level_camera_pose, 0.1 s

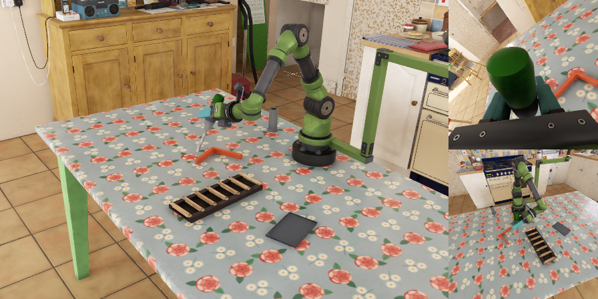R -46 594 1502, -63 37 68, 77 40 50, 42. Camera 814, 1 43 90, 100 -2 0
R489648626437537568577540550042

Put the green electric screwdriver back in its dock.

R495646638450540576585537536033
